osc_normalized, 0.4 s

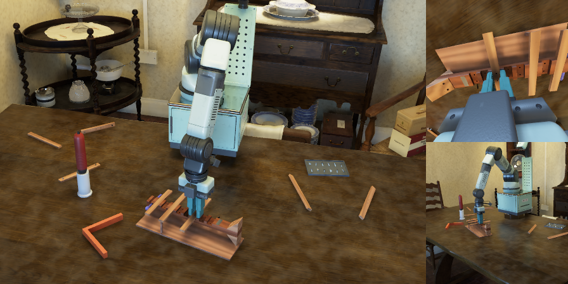R 448 61 70, 1 2 -100, -25 -97 -2, 16. Camera 1684 339 1072, -84 -16 -51, -21 98 4

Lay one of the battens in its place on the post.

[0.000, 0.000, 0.007, 0.000, 0.000, 0.000, 0.35]
